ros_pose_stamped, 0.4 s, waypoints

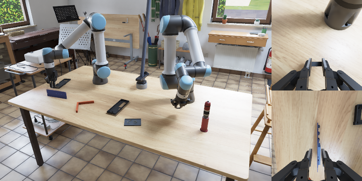R 484 -581 119, 5 1 -100, -99 -15 -6, 26. L 308 436 77, -44 -24 -87, -50 86 2, 27. Camera 1565 768 819, -79 -42 -44, -46 89 -2
right_pose: {position: {x: 0.4837, y: -0.5812, z: 0.1188}, orientation: {x: -0.757, y: 0.653, z: -0.017, w: 0.022}}
right_gripper: {position: 0.0256}
left_pose: {position: {x: 0.3083, y: 0.4361, z: 0.0769}, orientation: {x: 0.254, y: -0.932, z: 0.061, w: 0.252}}
left_gripper: {position: 0.0275}

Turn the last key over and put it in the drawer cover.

right_pose: {position: {x: 0.4837, y: -0.5810, z: 0.1189}, orientation: {x: -0.757, y: 0.653, z: -0.017, w: 0.022}}
left_pose: {position: {x: 0.3309, y: 0.3493, z: 0.0769}, orientation: {x: 0.046, y: -0.964, z: 0.000, w: 0.261}}
left_gripper: {position: 0.0237}
